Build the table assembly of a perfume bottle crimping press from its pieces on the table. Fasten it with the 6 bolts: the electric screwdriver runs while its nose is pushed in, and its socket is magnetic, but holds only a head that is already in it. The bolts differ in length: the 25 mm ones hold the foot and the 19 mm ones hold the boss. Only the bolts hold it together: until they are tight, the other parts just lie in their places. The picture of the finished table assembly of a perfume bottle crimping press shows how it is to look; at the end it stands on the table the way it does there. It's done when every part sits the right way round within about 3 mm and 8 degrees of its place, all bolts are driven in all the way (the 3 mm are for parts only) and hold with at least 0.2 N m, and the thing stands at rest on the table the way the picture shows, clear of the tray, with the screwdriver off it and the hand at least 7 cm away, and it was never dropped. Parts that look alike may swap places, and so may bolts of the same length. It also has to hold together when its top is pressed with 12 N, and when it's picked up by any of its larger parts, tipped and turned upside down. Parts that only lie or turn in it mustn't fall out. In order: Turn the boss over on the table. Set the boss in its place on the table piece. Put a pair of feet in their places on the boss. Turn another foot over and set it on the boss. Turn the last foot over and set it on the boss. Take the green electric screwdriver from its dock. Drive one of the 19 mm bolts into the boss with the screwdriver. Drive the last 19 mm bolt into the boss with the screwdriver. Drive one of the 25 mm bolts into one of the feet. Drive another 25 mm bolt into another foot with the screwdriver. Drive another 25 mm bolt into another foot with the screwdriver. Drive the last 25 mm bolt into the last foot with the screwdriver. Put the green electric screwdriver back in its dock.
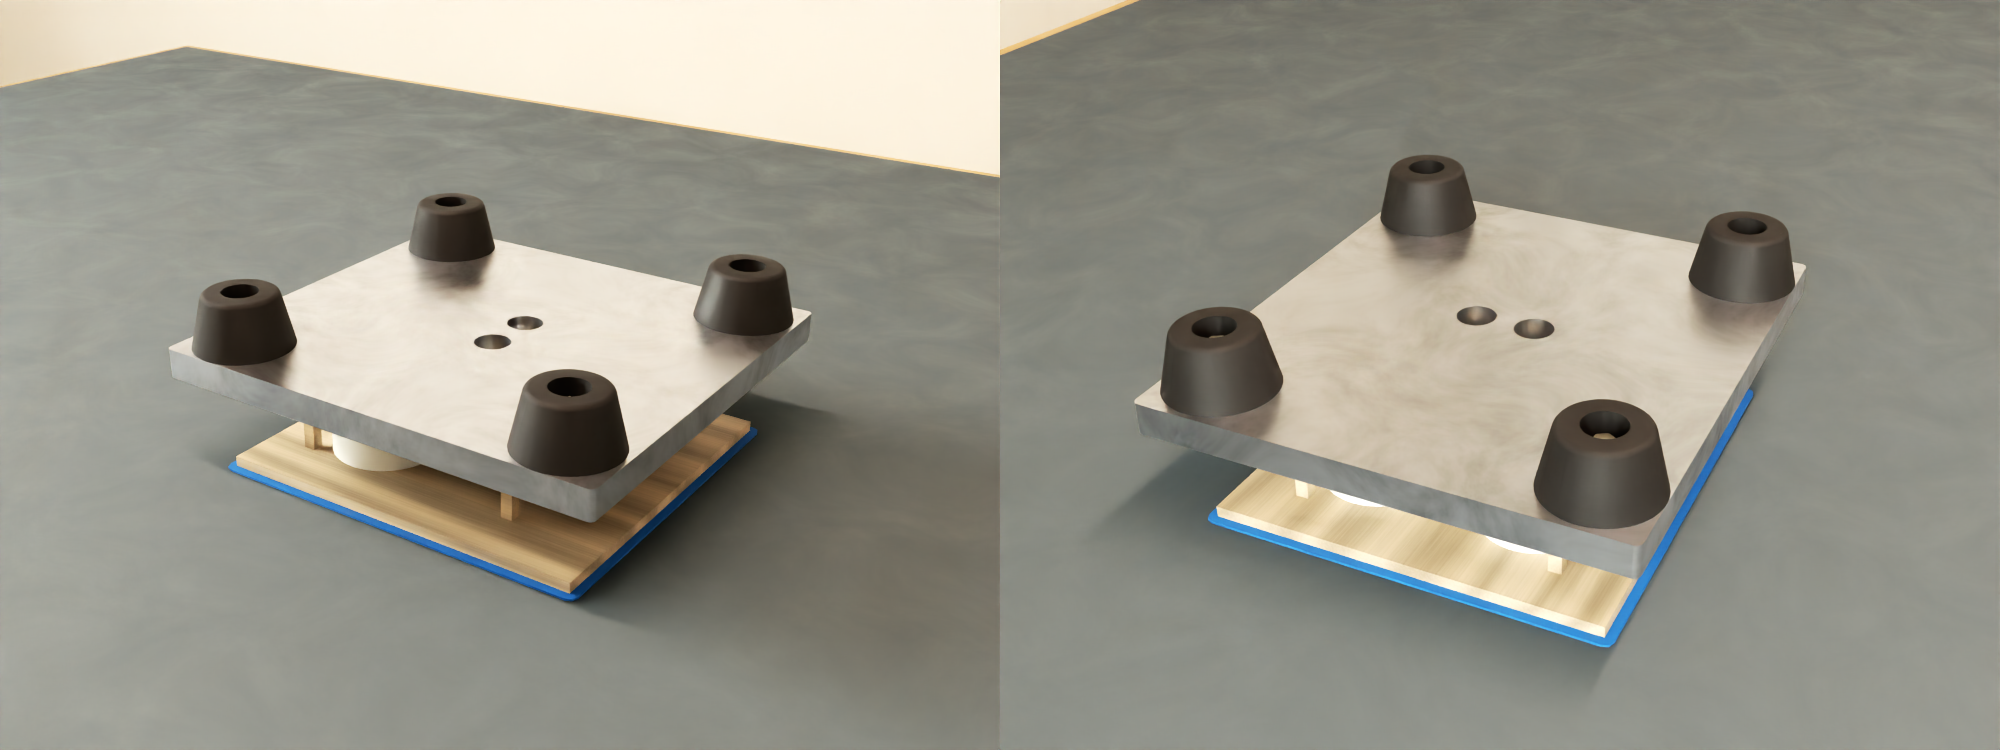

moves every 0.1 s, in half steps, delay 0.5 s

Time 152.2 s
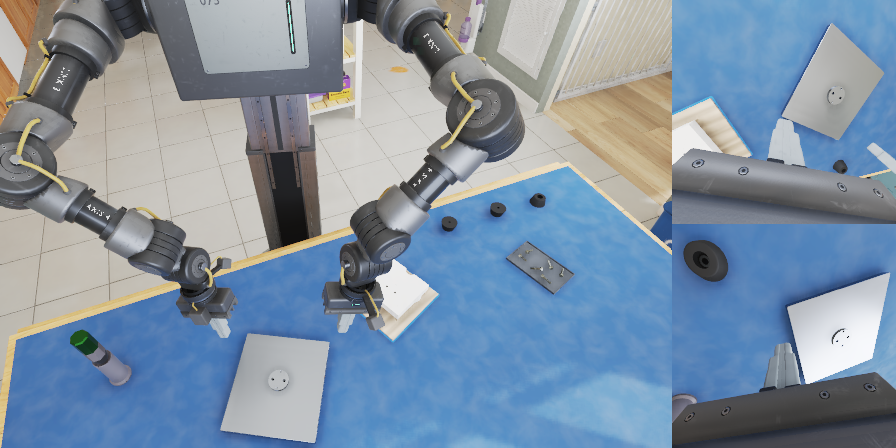C549 R433719355518596480597480490000e373610370 L498709350479597487402478499000e552600382

L500506500
hold
hold
hold
hold
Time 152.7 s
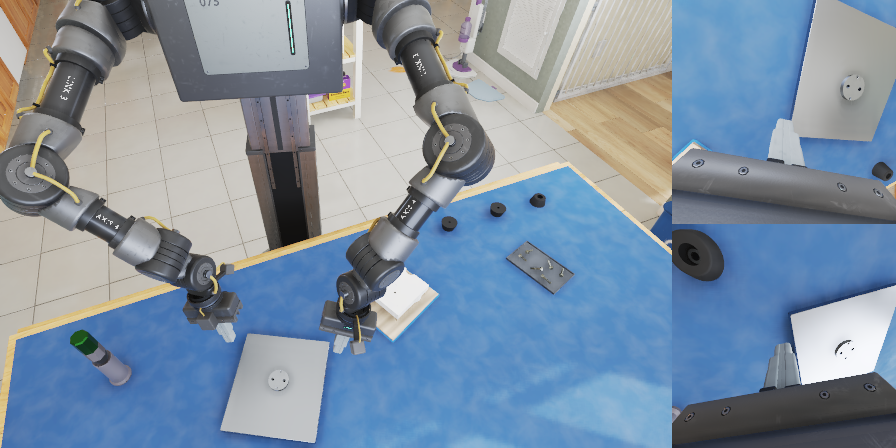C549 R434723355519596480597479492000e374614372 L495722348478596486403480516000e548612384

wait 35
R503504499 L500504500
R503508499 L498510499
R505518499 L497520498
R505526499 L495528497
R508532498502500501500 L492534498500498500500
R509532496 L491534499
R510528499 L491528499
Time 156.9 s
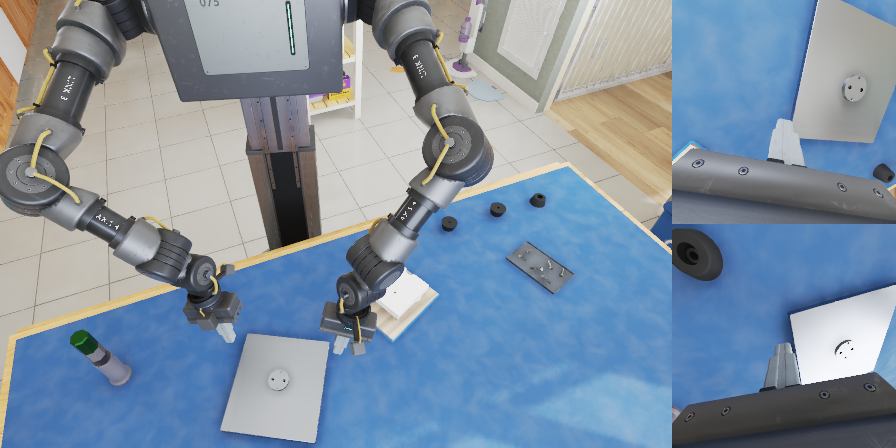C549 R434724355519596480597479492000e374615372 L495723348478596486403480516000e547613384

R504522500 L492522502
R502512501 L496512500
R500506500 L497508501
hold
hold
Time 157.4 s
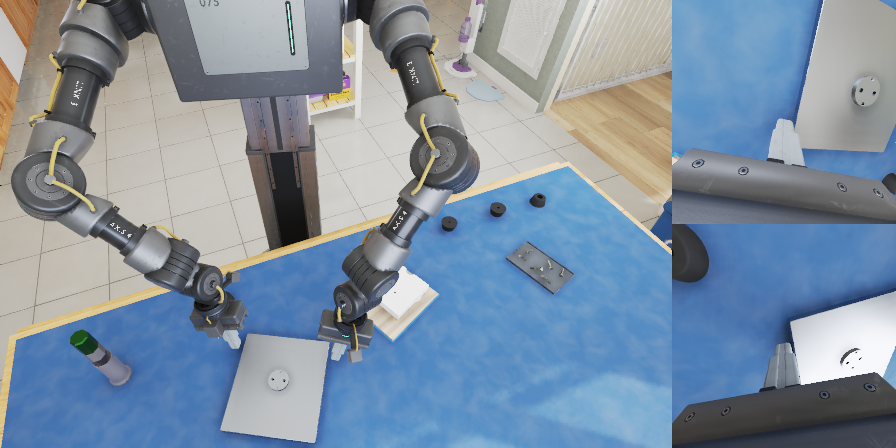C549 R436731354518596481598480492000e379620373 L493731347478596486403480515000e542619385

hold
hold
hold
hold
hold
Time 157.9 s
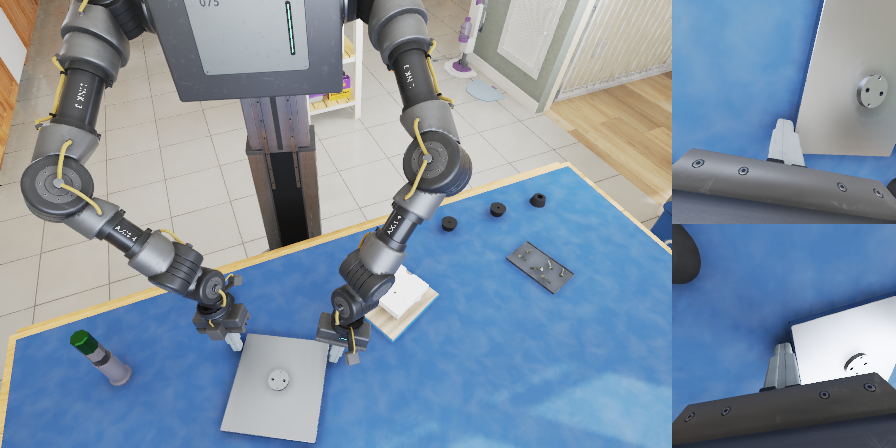C549 R436733354518596481598480492000e379621374 L493733347478596486403480515000e541621386

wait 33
R505500499 L495500501
R512500500 L489500503
R514500499 L485500503
R514500499 L486498501
R517500498 L480498502
R520500498 L478500501
R523500497 L476500502
R524498498 L476498502
R524494498497498494500 L475494504499502509500
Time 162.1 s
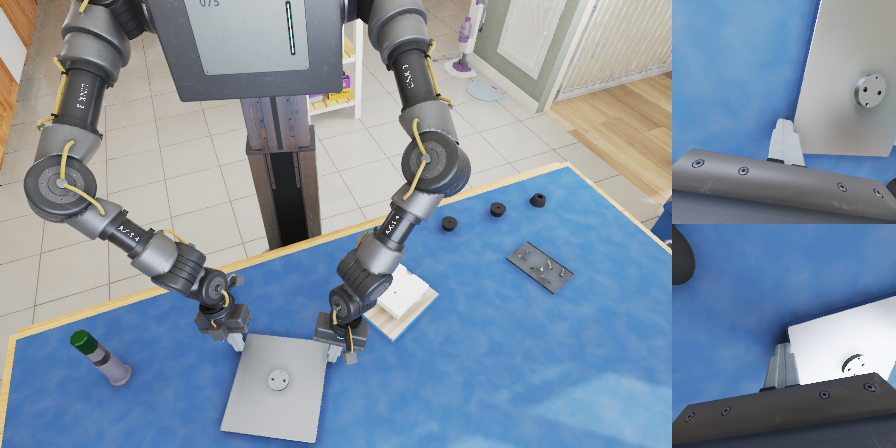C549 R437733354518597481598481492000e381622374 L492733347479597485403481515000e540621385

R525486501494498490500 L474486506497502512500
R525472501492498486500 L473470507495504516500
R528454504489498482500 L471454511492504518500
R527440509486496480500 L470440515490506522500
R530434513484494477500 L469434517489506526500
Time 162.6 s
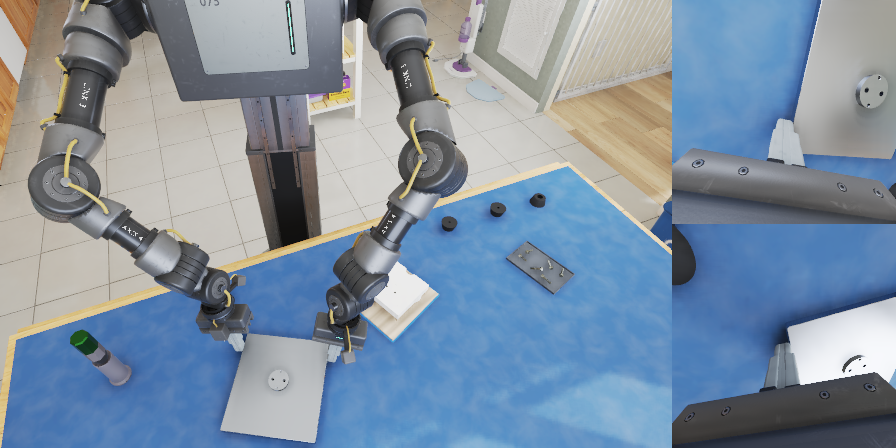C549 R437733354516597481598483491000e382621374 L492733347481597485403483514000e539621385

R530430513484494477500 L467430518489506526500
R529430517485494478500 L465430521488506525500
R530430520486494480500 L465430524487508522500
R530430524486494480500 L466430527488508521500
R529432526487494483500 L465430528490508522500
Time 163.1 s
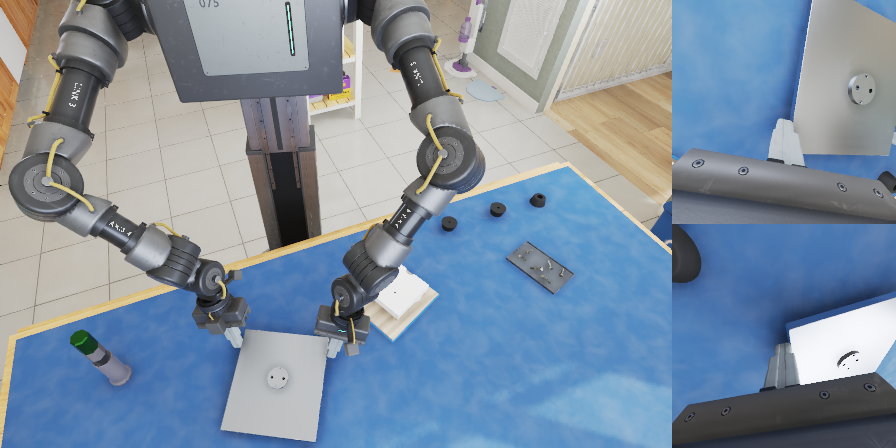C549 R437725355522594474597476495000e373617373 L491726348473594480404476517000e551616387

R526432527487494483500 L465430528490506522500
R526430527488494481500 L467430529488506521500
R526432527488494481500 L467430529489508519500
R526432527488494484500 L467430529489508519500
R524432526490494485500 L467432529492508518500
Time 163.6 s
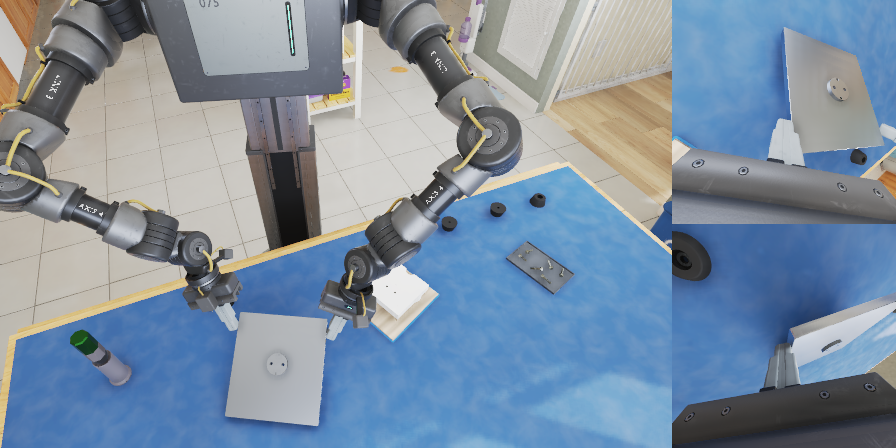C549 R437711359532588464594467502000e362611374 L491711353462588473408467522000e565610391

R523438527496494484500 L469440530497506517500
R525448528505494484500 L470448531505506515500
R523458532515496486500 L470456536515504513500
R523466532524496486500 L471466539523504511500
R521472535530498488500 L472472537532504509500
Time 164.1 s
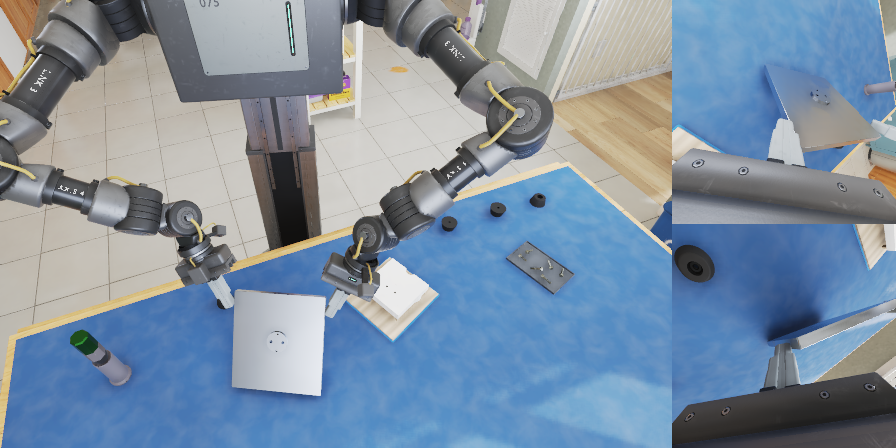C549 R437697365538582457592462509000e353607376 L491697359454583467412462527000e576604396

R520474533533498487500 L472476537535502507500
R521476528535500488500 L473478531535502507500
R519480518535500488500 L473482523535502507500
R520484505535500488500 L474484508535502507500
R520486493535500488500 L476488498534500506500
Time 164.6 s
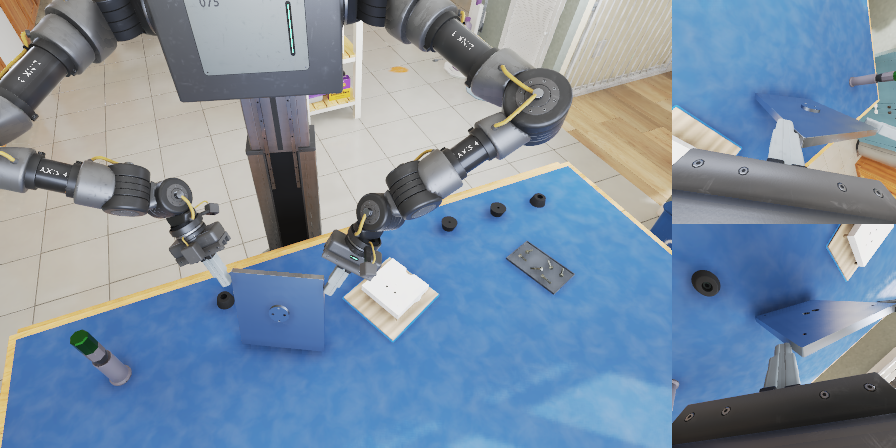C549 R437688373543585471590456504000e351599374 L490688368451585481413455522000e577598395

R519488483534502490500 L475490488534500506500
R518490481532502489500 L474494485534500506500
R520492474528502488500 L474496478531500506500
R518496469523502488500 L474500473525500505500
R519502460513502489500 L474506464515500506500
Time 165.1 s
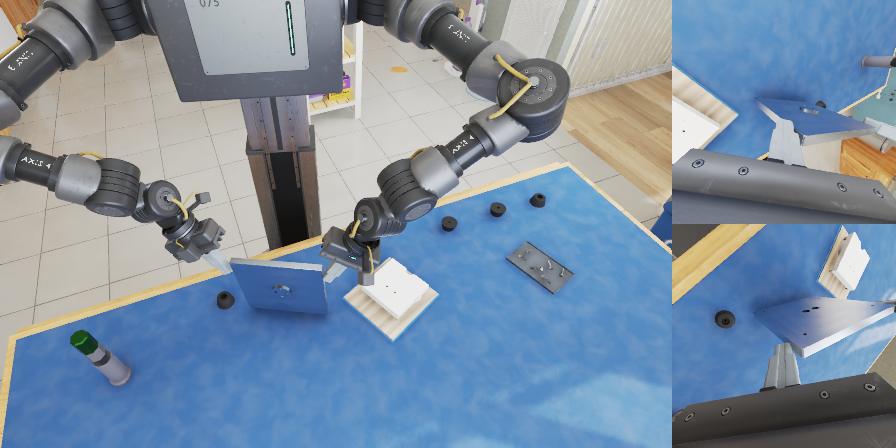C549 R436686377546589496588454491000e350593374 L490686372454588506412453508000e570593389

R519508451 L475510455
R519512444494500494500 L475516448494500506500
R516514440486500496500 L472518445485500505500
R513520438478500499500 L470522444476500505500
R513524438471500502500 L472526445473500503500
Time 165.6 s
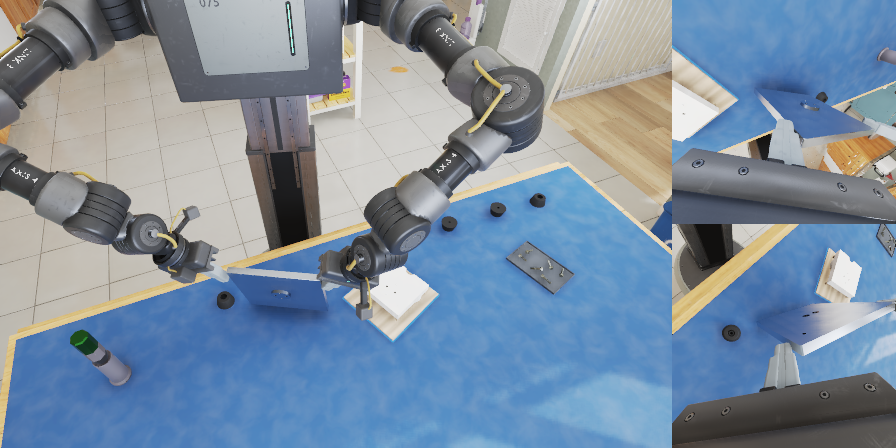C549 R436688371549585518587455478000e352594373 L489688366456585528411455496000e558593383

R513526438467500504500 L474530446469502501500
R514526441466500506500 L473534447468502500500
R514528444467498504500 L475536451466502499500
R515530446469498505500 L475540455469500498500
R516532449469500505500 L474544457470500499500
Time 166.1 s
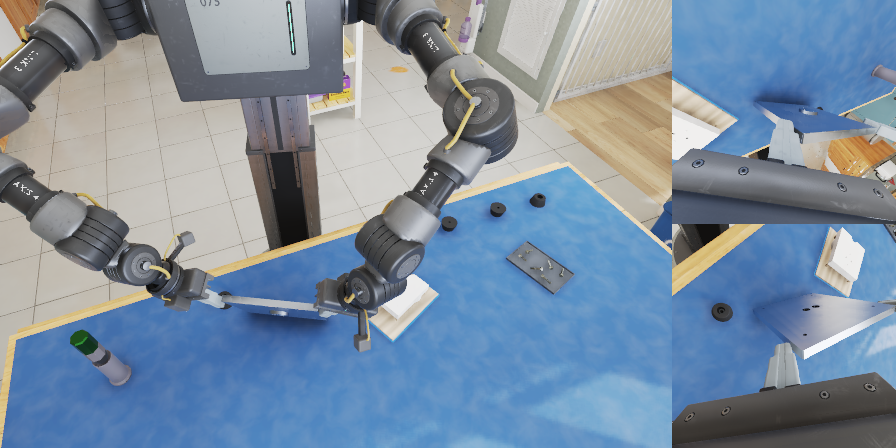C549 R434693357547588511588455483000e357595371 L488693351456588519411455500000e550596380

R516534452472500505500 L475548460473500498500
R517536454475500504500 L475552463474500497500
R518540457477500503500 L473554466476500498500
R517542463479502504500 L472556472480500498500
R519544467482502503500 L471556478485500498500
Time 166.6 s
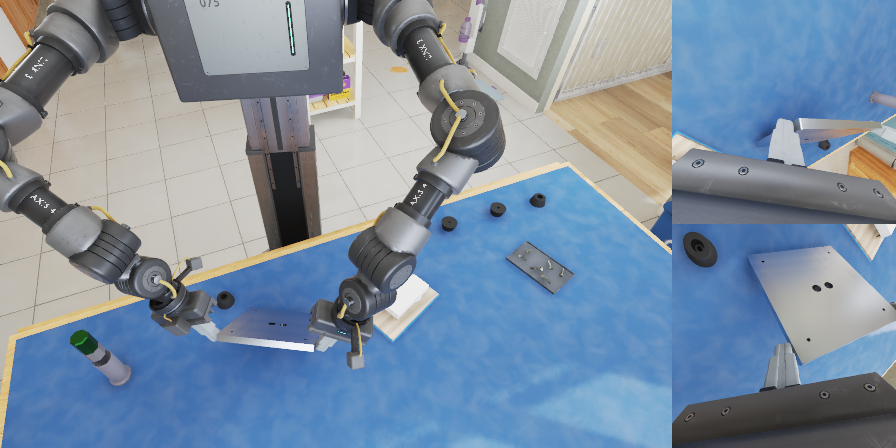C549 R433703343537592488593463494000e363600370 L487702337461592495408462512000e546602380

R519540472486500501500 L472554484488500497500
R520538477488500500500 L472550488489500498500
R521530484491500499500 L469542494493500500500
R521522487492500498500 L470536496495500501500
R522516490493500496500 L470528499498502503500
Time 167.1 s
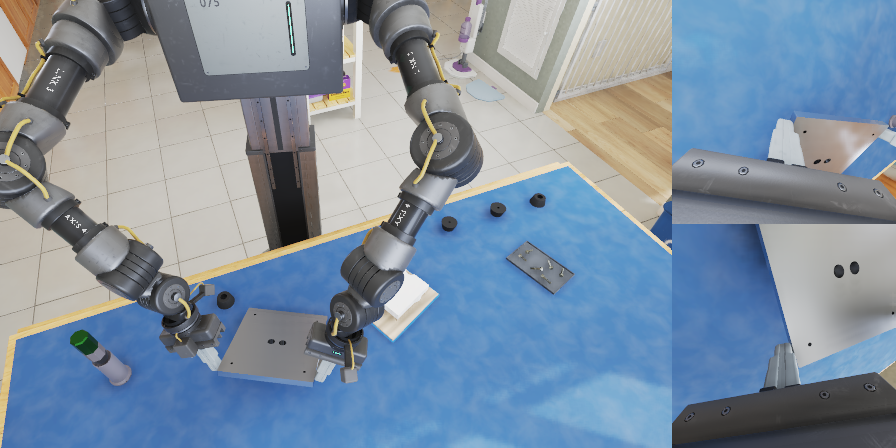C549 R432718333525592470596473498000e372610371 L486717326468591475406472518000e538612381

R524512491495500497500 L469524501498502503500
R523508492 L470520504498502503500
R525504493496498495500 L470516504498502503500
R525500493 L469512505500504504500
R524498495497498494500 L467508504
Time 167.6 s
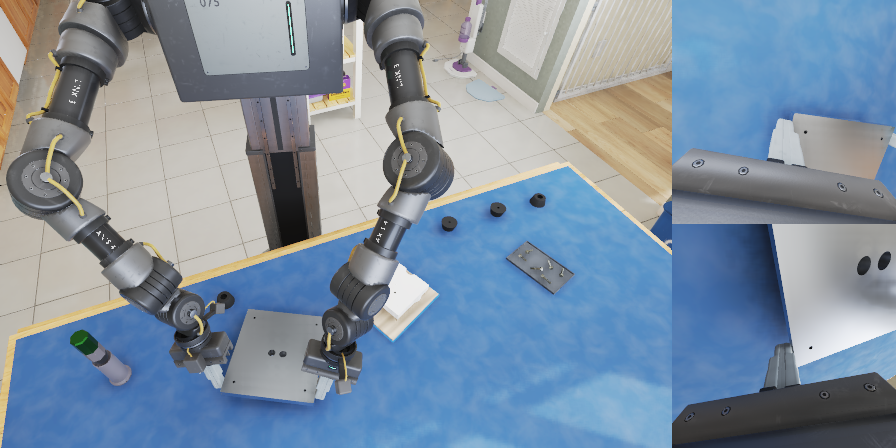C549 R432728330520592466597478498000e379618373 L486726323473591469404478517000e530621384

L466504506500504507500
hold
L466502506
hold
hold
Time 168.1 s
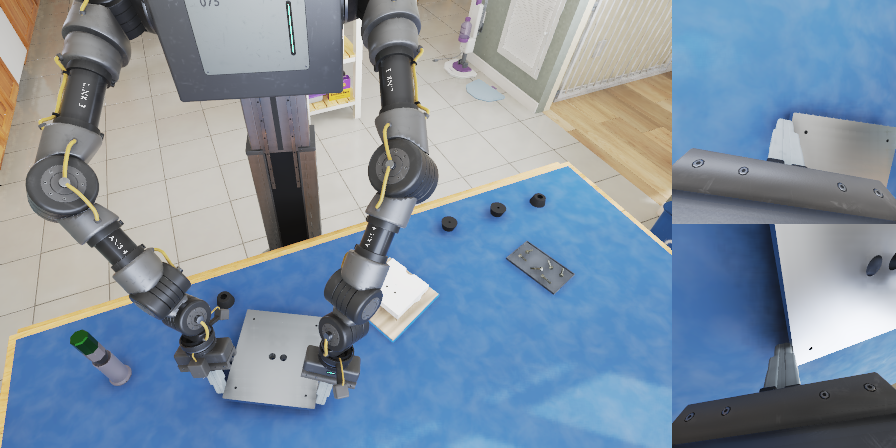C549 R432731329518592465598480497000e382621374 L486731323476592469403481516000e525624385

Re444604572 Le504548530
hold
L469502505
R513496498 L475502504
R506494497 L484502504
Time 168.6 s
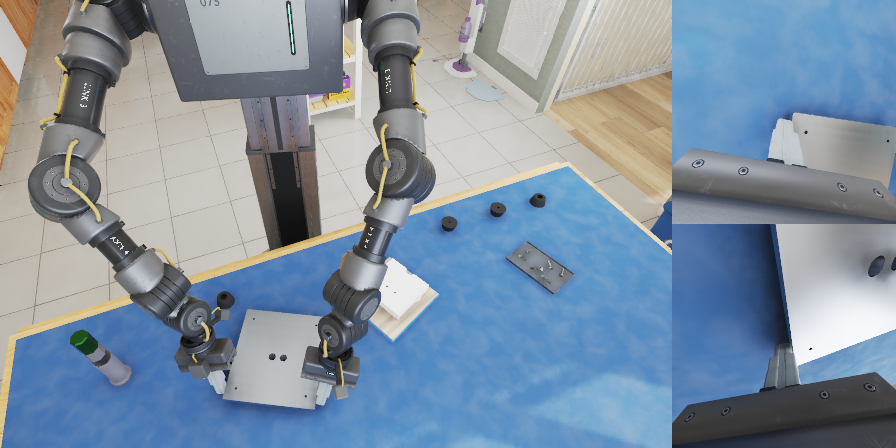C549 R432732329518592465598480497000e382621374 L486731323477592469403481516000e525625385

R504494498 L488502505
R502496497 L491502504
hold
R501496498
hold
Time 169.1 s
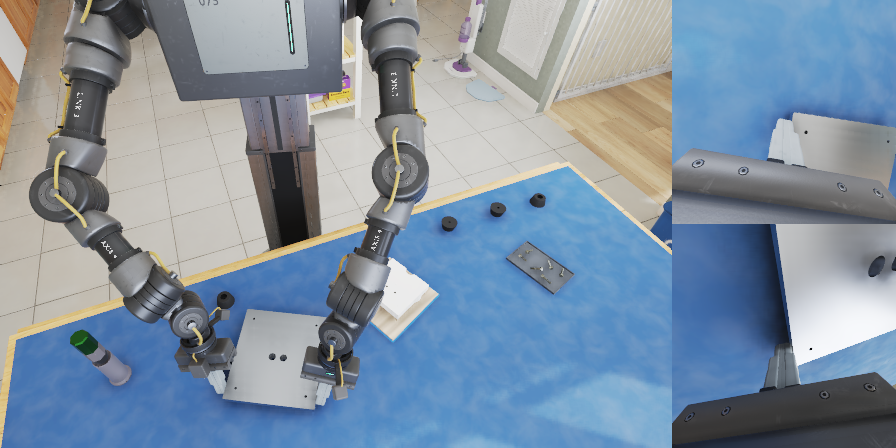C549 R432732329518592465598480497000e374634383 L486731323476592469403480516000e526630388

hold
hold
hold
hold
hold
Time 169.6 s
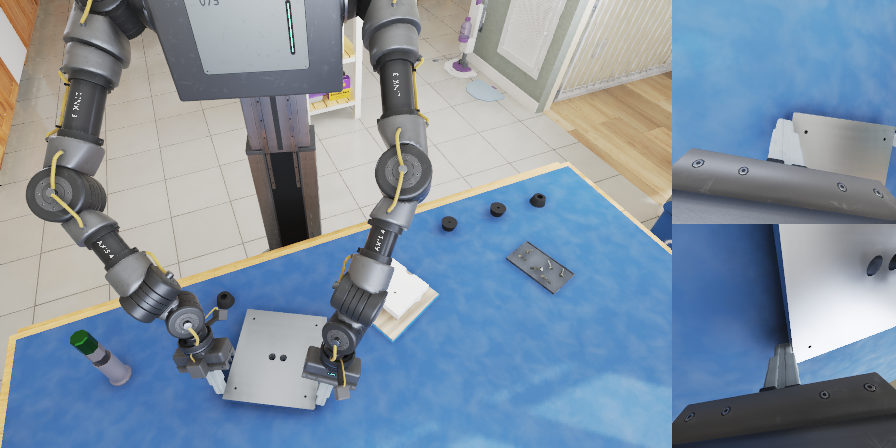C549 R431731329520591465598478498000e373634383 L486731323474591469404478517000e527630389

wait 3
R500496500 L494502506
R496496500 L499500506
R488490500500500500500 L506494506
R483482502 L511484504
R480468502 L516468500
R480458502 L517456498
R484450500 L515450497
R488450500 L513452498
R495462501 L510464499
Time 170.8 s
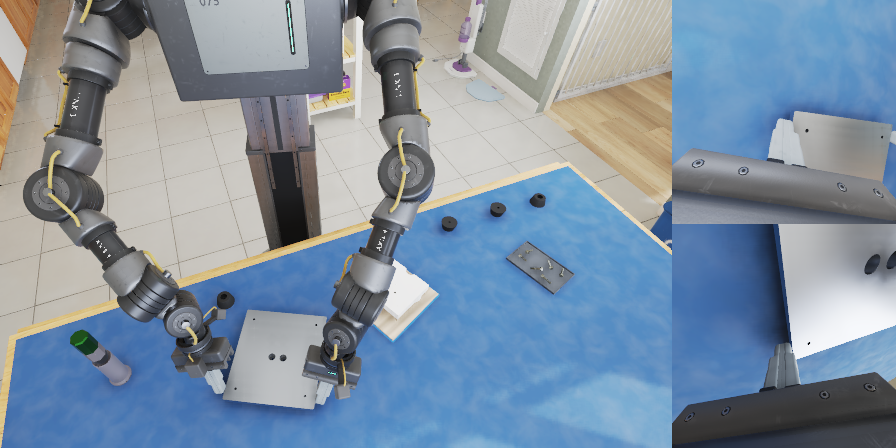C549 R430730329520591464597478498000e370633383 L486730323473591469404478518000e531629388

R497478501 L505478499
L503490499
R500498500
hold
hold
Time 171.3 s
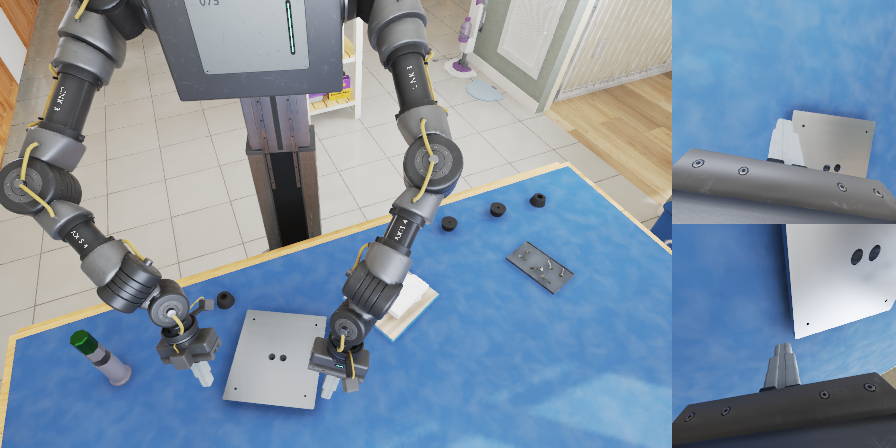C549 R426719329520591464597478498000e362627382 L490719323473591469404477518000e541623387

hold
hold
hold
hold
hold
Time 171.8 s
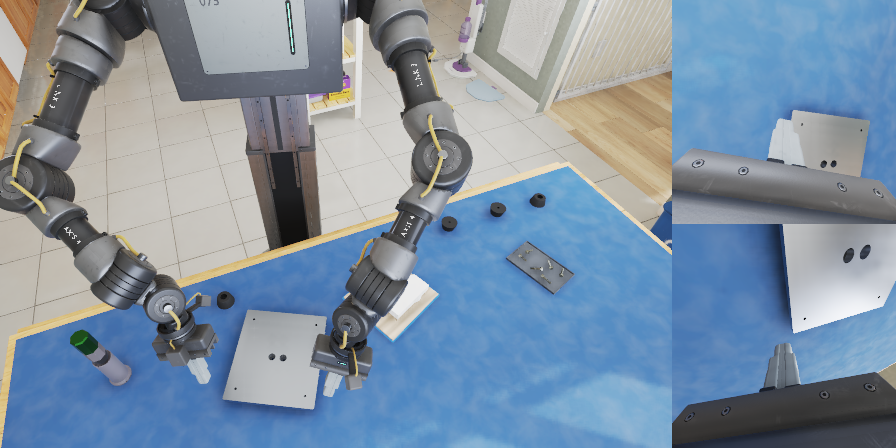C549 R426717329520591464597478498000e362627381 L490717323473591469404477518000e542622386

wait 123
R505500496498498499500
R513498489495494497500
R527496477491488495500
R542492464486482492500
R552496454483478490500
R555504453481478489500
R545510462484482491500
R531516474488488493500
R517516487493492496500
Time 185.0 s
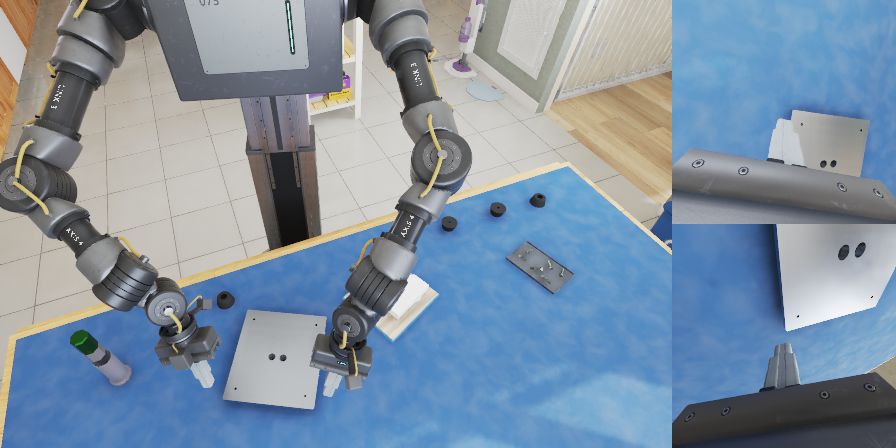C549 R432716324528588460596474509000e364627381 L490717323473591469404477518000e542622386

R506516497
R501510498
hold
hold
hold
